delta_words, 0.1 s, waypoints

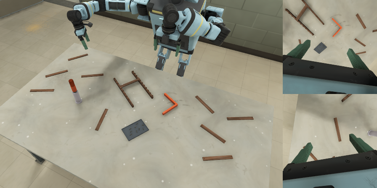R -394 870 1217, 22 97 -12, 9 -14 -99, 110. L 133 669 872, 0 100 0, 90 0 -43, 110. Base. Camera 1118, 0 76 65, 100 0 0

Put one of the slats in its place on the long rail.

R right 10 near 30 tipaway 1 ccw 1 tipleft 1 L right 1 up 2 away 1 tipaway 0 B500500500
